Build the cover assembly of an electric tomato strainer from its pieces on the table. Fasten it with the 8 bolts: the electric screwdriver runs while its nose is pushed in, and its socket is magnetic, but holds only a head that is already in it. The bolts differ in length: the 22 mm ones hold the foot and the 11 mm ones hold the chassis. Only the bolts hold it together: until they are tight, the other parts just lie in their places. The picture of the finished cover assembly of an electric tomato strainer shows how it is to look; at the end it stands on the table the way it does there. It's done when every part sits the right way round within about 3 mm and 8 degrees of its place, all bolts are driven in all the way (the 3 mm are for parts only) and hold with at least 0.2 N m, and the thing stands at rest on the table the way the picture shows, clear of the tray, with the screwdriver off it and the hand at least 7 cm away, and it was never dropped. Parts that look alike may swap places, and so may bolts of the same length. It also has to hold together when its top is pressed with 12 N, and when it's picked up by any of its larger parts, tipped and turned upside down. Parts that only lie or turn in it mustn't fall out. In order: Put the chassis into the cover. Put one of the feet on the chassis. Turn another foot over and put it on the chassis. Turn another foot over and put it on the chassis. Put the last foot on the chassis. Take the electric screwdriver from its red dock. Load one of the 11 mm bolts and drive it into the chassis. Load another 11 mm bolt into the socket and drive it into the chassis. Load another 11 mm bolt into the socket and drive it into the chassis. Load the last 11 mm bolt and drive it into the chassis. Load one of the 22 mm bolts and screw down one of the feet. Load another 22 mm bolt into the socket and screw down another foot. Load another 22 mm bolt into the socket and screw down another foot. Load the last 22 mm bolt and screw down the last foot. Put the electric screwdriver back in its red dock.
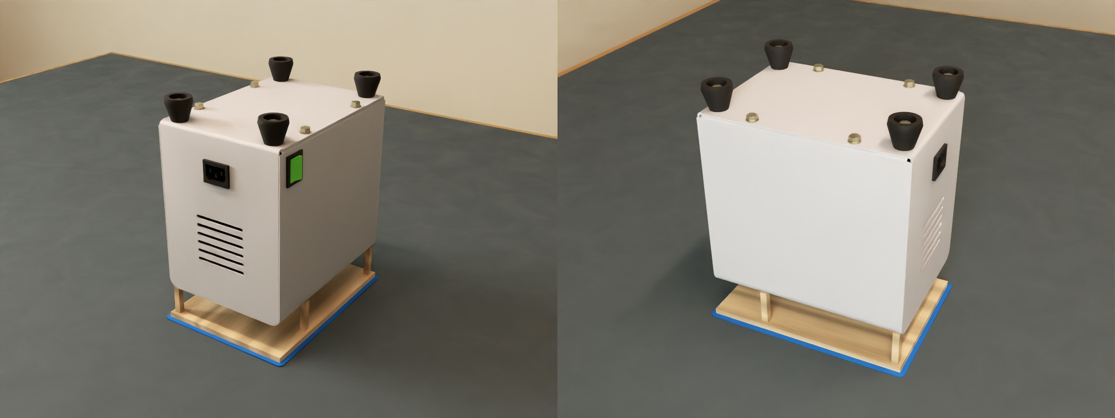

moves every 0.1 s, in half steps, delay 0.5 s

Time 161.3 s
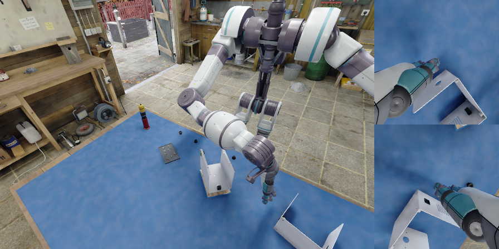C540 R589667326572535440500587550035t572628592i538677620m506689626e501626445 L623667302440538570485408536035t572372592i538323619m507311626e713612372

R509534484 L472546516
R507518492 L485534514
R503508497 L496518507
R502504501
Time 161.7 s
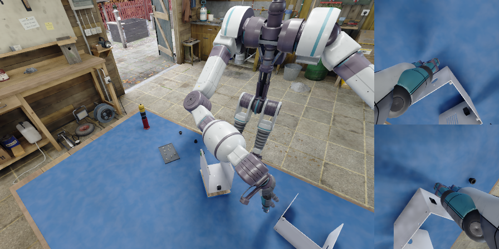C540 R588674318577532444510580559035t572628592i538677620m506689626e510628440 L614669301447537576467408522035t572372592i538323619m507311626e696615363

hold
hold
hold
hold
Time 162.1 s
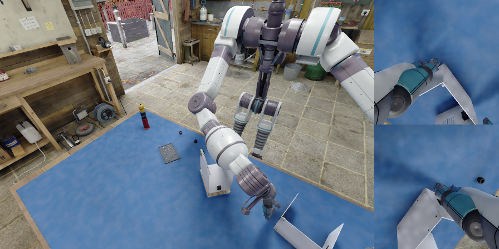C540 R590679316577531444510581558035t572628592i538677620m506689626e513629438 L610676304449537578464409519035t572372592i538323619m507311626e691618363

hold
hold
hold
hold
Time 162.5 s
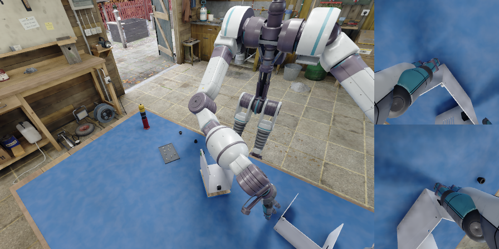C540 R590680316576532444510581558035t572628592i538677620m506689626e514629438 L610677304449537578464409520035t572372592i538323619m507311626e691619363

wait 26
R503500497 L497500503
R511498487e505482483 L489498513
R517498478e506470473 L483498520
R519498479e508470473 L483500520
R516504484 L486504519
R512500483e510482480 L486500519
R513498485 L486496517m500500499
R516498484e512480483 L486498519m499501500
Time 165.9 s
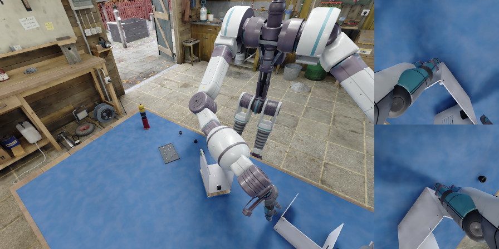C540 R592679313576531444510581558035t572628592i538677620m506689626e515625435 L608676306449537577464409520035t572372592i538323619m507311626e692619364

R517498485m501497504 L486500519t499500500i499503504m499503503
Ri501497504 L486500517t499500501i499504505m499503504
Ri501494508 Lt498500502i500505507m500503504
Ri501493510m501494508 Li500506507m500504505
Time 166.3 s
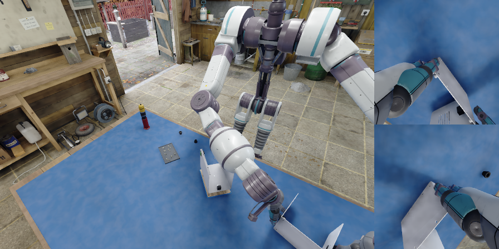C540 R594680310576533444509580559038t572628592i537680616m506692622e517621431 L605676309449538577463409521038t572372591i538320616m507307622e693620365

Ri500492511m500493509 Li500507508m500505507
Ri501493509m500491511 L492504512507502504500t499501503i500506507m500506507
R511498493i501493509m500490511 Li500508510m500507508
Ri501493508m501490511 Lt499502504m500508509
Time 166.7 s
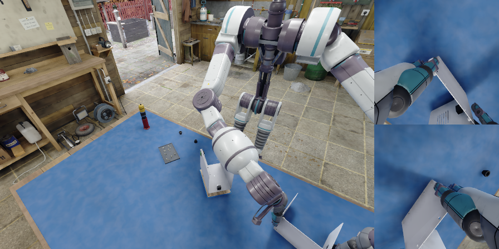C540 R596680309576535446507579561040t572628592i538682613m506695619e519618428 L604676310449540576462410522039t572371590i538318614m506306620e694620365

R514496490i501492509e497504503 Lt499502503i500510511m500508509
R514496488m501490510 L489502515i500508509m500508509
R515496486i501491510m501490510e501502503 Lt498501503i500509509m500508510
Ri501491509m501490510 Li500510511m500508510
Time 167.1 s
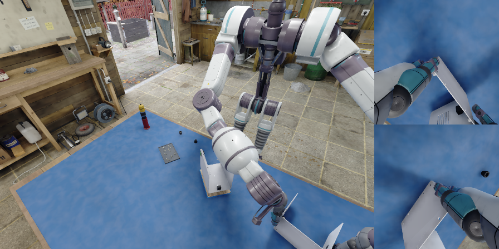C540 R595680310576536446506579562038t572628592i538681615m506693622e519618428 L604676310450541576462410523038t573371590i537319615m506307621e694620365

Ri501491509m501490510 Lt497500502i500511512m500510511
Ri501492507m501490511 Lt497500502m500509510
Ri500491508m501490511 Li500511512m500510511
Ri501494505 Lt497500502i500511512
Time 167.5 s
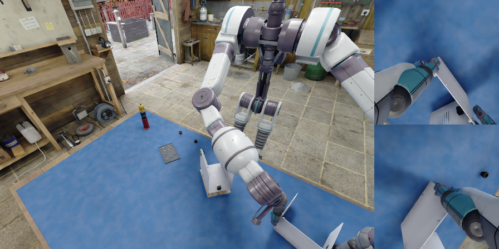C540 R595681310576537447506578562037t572628592i537680617m506691624e518617427 L604676310450542576461411524038t573373592i538320616m506308622e694620365

Ri500492506 Li500512512m500510511
Lt496499501
Ri500489510m500487514 Li500512512
Ri500490509m500486515
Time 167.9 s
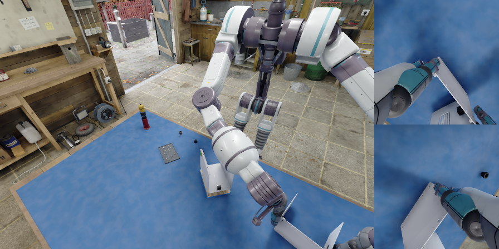C540 R595680309576537447506578562036t572628592i538678618m506691624e518615427 L605676310450543576461411524037t573373592i538321617m506309624e694619365

Ri500492509 Lt496499500
Ri499492509m500485516
Ri499492510 Lt497499500i500512512
Rm501484516 Lt497498500
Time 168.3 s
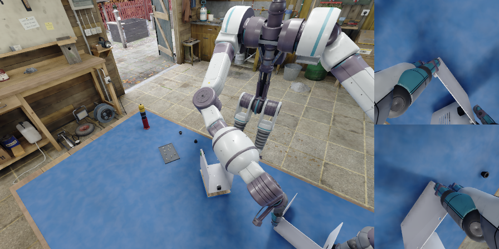C540 R595681309577537447506578562036t572628592i538678616m506692623e519615426 L605676310451543576461411525036t573373593i538322619m506310625e694619365

Ri500491510m501484517 Lt497498500
Ri500491510m501484517 Lt498499500i499512513
Ri500490511m501484517 Lt499500500
Rm501485515 Li499513513m499510509
Ri500490511m501486514 Li499512513
Ri500490511 L486502517i499512512m499510510
Ri500490512m501485515 Li499513512m499511511
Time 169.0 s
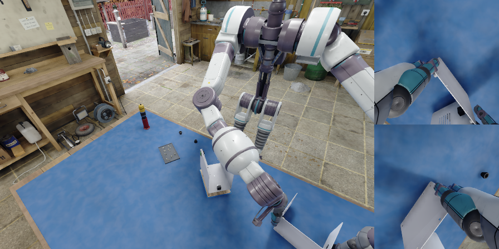C540 R595680309577537447505578562036t572628592i538678617m506691624e519615426 L605676310451543576461411525035t571371592i538322618m507310625e694619365

Ri500490511m501484515 Li499512512
Li499513513
Ri500492509m501483515 Li499513513
Ri500491509m502484515 Lt501500501m499512512
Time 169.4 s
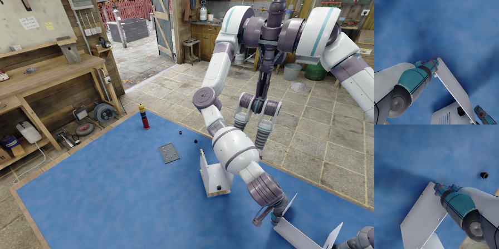C540 R595681310577537448505578563036t572628592i538678619m506691625e519615426 L605676310451543576461411525035t571371592i538322619m506310625e694619365

hold
Ri500490510m502483516 Lt501501500i499514513
Lt502501500m500512513
Lt501500500i499514513
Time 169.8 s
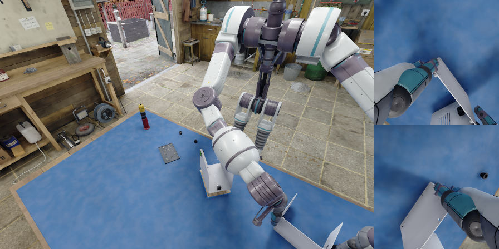C540 R595681310576538448505578563035t572628592i538677620m506690625e518615426 L605676310451543576461412525035t571371592i538322619m506310625e694619365

Rm502483517 Li499514514
Lm500511511
Lt501500500
Lt499500500
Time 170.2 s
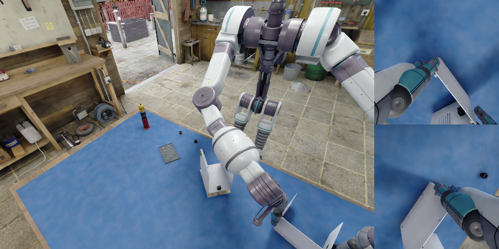C540 R595681310576538448504578563035t572628592i538677619m506690625e518615426 L605676310451543576461412525035t572372592i538322619m506311625e694619365

Lt499500500
Ri499490510 Lt497499500
Rm502482517 Lt498499500
hold
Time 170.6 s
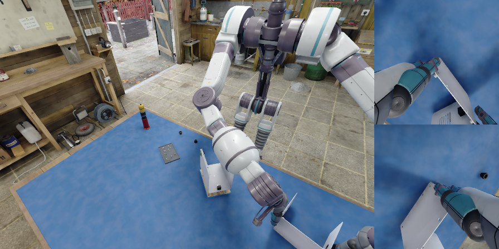C540 R595681310576538448504578563035t572628592i538677619m506690625e518615426 L605676310451543576460412525035t573372592i538323619m506311626e694619365

Lt501500500
Lt499500500
Lt499500500
hold
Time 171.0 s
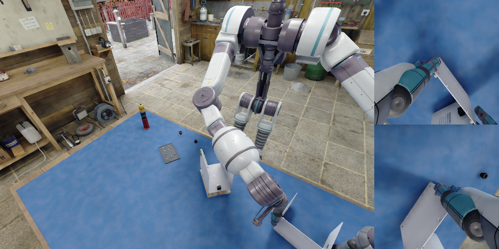C540 R595681310576538448505578563035t572628592i538677619m506690625e518615426 L605676310451544576460412525035t573372592i538323619m506311626e694619365

hold
R517492486 L486500517t499499500i498513514
R517474486e485502508 L488480517t501500500
R517452486e472482504 L488456517t501500500
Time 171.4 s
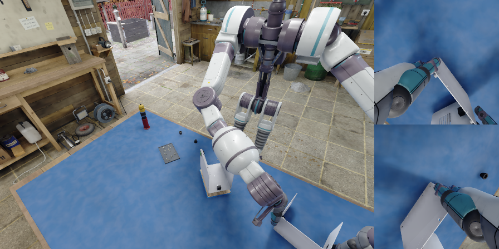C540 R595681310576538448504578563035t572628592i538677620m506690626e518615426 L605676310451544576460412525036t575373592i538323619m506311626e694619365

R516434488i499491510m502482517 L486442517t499500500i499513513m500511511e513474492
R516430490488508492500 L486440519511500512500t500501500i499514513e516466488
R516422497484510497500i498491509 L487434523509502518500t500500501
R514410502479512506500i498492509 L484426531505506525500t499500500i499513512
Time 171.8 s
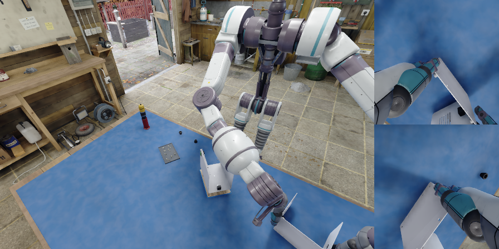C540 R595680310576538448504578563035t572628592i538677620m506690626e518615426 L605676310451543576460412525035t573372592i538322619m506310626e694619365

R515396511475514513500 L486418539500510534500i499514513
R515386517473516519500i498491509m501481517 L488412546498512539500
R511388531471516520500i498493508e441426513 L481412555498514541500i499515514
R503392539471516520500m501481517e444432518 L470416562498514541500t499499500
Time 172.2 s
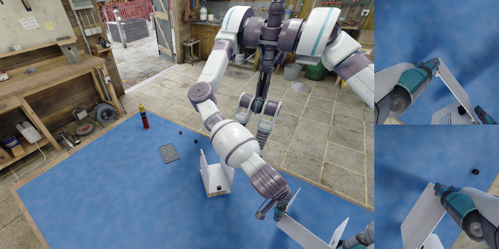C540 R595668310576538447504579562035t572628592i539677620m507690626e513608425 L605664310451544575461412527036t573372591i538322619m506311626e698613363

R486404546471516520500i498492508 L456426572498514541500
R471412552468514521500i498490510 L448434578498516541500i499515514
R465426558468514521500 L443442583498516541500t499500501m501510511
R464436560470512522500i499490509 L438450583498516541500t500501501i500515515
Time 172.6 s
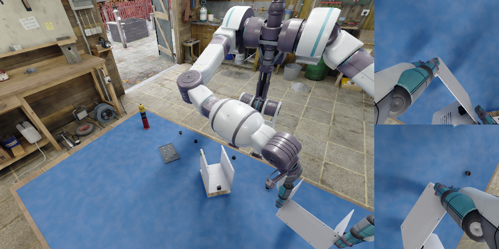C540 R594645316563545436491585551035t572628592i538678619m506690626e498589427 L604643316449543575482410540035t573372591i537322619m506310626e710605366

R464448562469512524500i500491509 L436460589498518541500t501501500
R462454561469512524500m503482517 L436468589498520539500m502510511
R458462560471510526500i501490510 L438478590498520539500t500499500i500514514m501510510
R455468555470510528500i501490510 L437488587498520541500m501511511
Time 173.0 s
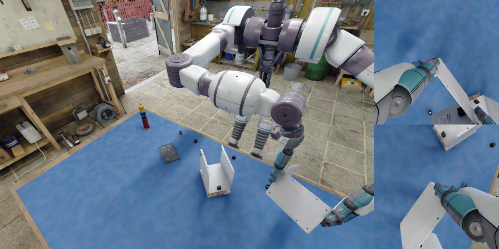C540 R586628330546548425476588541035t572628592i536677619m505689626e486571432 L595628328447541574507415552035t573372591i537323619m505311626e718602371

R455476555472510529500m504483516e484458518 L436498585499520542500
R460484554472508529500i501490510e492450512 L435506587500522540500m501511510
R459494552474506530500 L435512587500522540500
R459504550475506532500i502489511 L433520588501524538500
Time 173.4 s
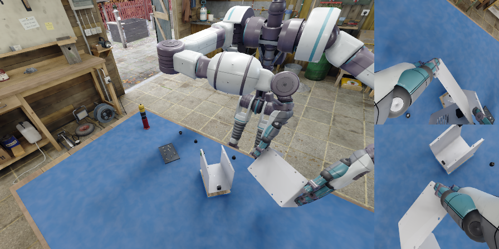C540 R575619346528547416459585533035t572628592i536678619m505689626e479560437 L584621343445538575531426560036t574373591i538323620m506310626e721606375

R457506549475506532500m504484515e507490492 L431526587501524538500m501511511
R458502548475506532500 L431526585499526537500m501512512
R457506545477504535500 L434526582499526537500
R455508543478504535500i503489512 L436522576499528537500i500514513m501512513
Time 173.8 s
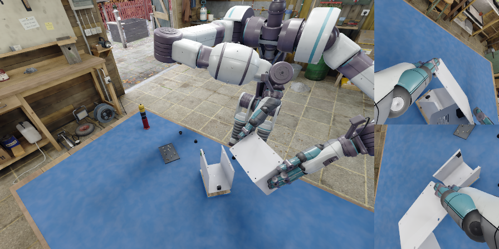C540 R564617361510542410442576529034t572628592i536677619m505689627e478550440 L571620357443531576553444563035t573372592i537323620m506310625e718620381

R456518539481502534500i503488512m505484515 L437530575499528535500
R460526534482500532500i503489511e528492477 L436536572500526534500i500514513
R474530517483496522500m504485514e538474472 L451542556501524523500m501511511
R490530497486492512500 L473544540503520511500
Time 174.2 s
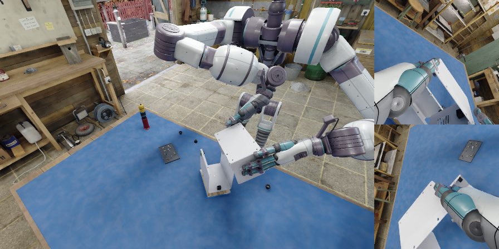C540 R553619375491535407427561530035t572628592i536677619m505689626e480548437 L558625370443522579571465561035t573372591i537323620m506311625e709638391

R502520486 L490534531
R505508483 L494516527504518501500m501510510
Rm503484515 Li501513512
Lt499500501
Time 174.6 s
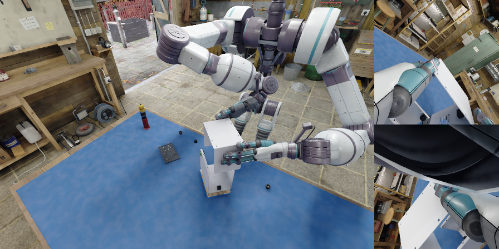C540 R544624385477526406418546533035t572628592i537677619m507689626e485549432 L547631379445513582581484557035t573372591i537323620m506311626e696654401

Lm502510510
R503494482
Rm502484515 L497502524m502509510
Lt500500501i502513513
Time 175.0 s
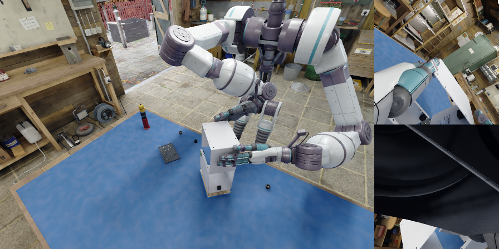C540 R544628385475525406417545534035t572628592i538677619m507690626e487551431 L547635380444511582581485557034t573372591i537323620m506311626e695656404

hold
Lt500501501m501508509
Lt498500501i501512512m501508508
Rm502485515
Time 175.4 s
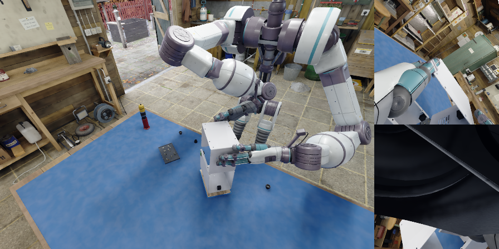C540 R543628386475525406417545534035t572628592i538677619m507690626e487551431 L547635380445511582581485557034t573372592i537324620m506311626e695656404

Lm500508508
Lt499500500m500509509
Ri502489512m501484515 Lm500510510
hold
